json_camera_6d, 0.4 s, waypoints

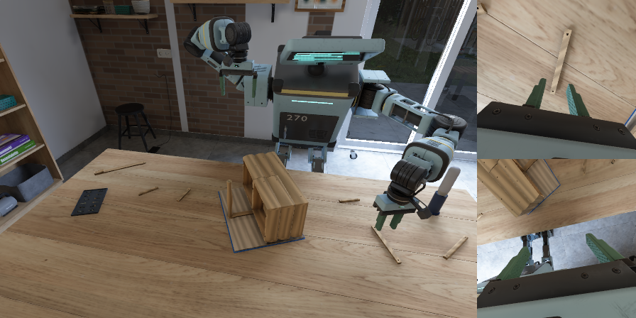R -1 -255 997, 0 84 54, -98 -11 17, 110. L 486 219 848, 1 84 54, -99 7 -9, 41. Base. Camera 1468, 0 -84 -54
{"right": {"position": [-0.001, -0.255, 0.997], "rotation": [-0.206, 0.528, -0.824, -0.979, -0.110, 0.174], "gripper": 0.110}, "left": {"position": [0.486, 0.219, 0.848], "rotation": [0.112, 0.540, -0.834, -0.994, 0.068, -0.089], "gripper": 0.041}, "base": [0.000, 0.000, 0.000]}

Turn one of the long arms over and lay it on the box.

{"right": {"position": [-0.001, -0.255, 0.997], "rotation": [-0.206, 0.528, -0.824, -0.979, -0.110, 0.174], "gripper": 0.110}, "left": {"position": [0.486, 0.231, 0.857], "rotation": [0.112, 0.540, -0.834, -0.994, 0.068, -0.089], "gripper": 0.032}, "base": [0.000, 0.000, 0.000]}
